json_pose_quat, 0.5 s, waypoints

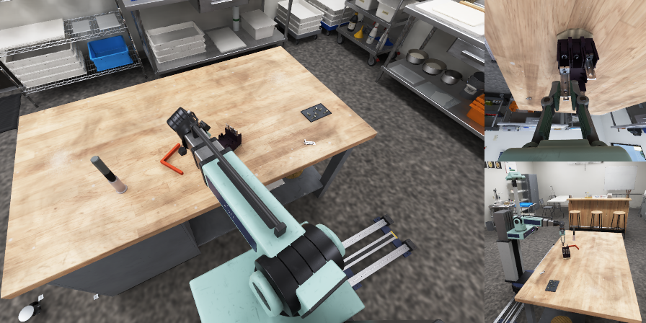R 637 -21 156, 16 -44 -88, 94 35 -1, 17. Base. Camera 20 138 899, 52 -25 -82, -44 -90 0
{"arm": {"position": [0.637, -0.021, 0.156], "rotation": [0.196, 0.551, 0.799, -0.140], "gripper": 0.017}, "base": [0.000, 0.000, 0.000]}

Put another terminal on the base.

{"arm": {"position": [0.636, -0.021, 0.151], "rotation": [0.196, 0.551, 0.799, -0.139], "gripper": 0.000}, "base": [0.000, 0.001, 0.000]}
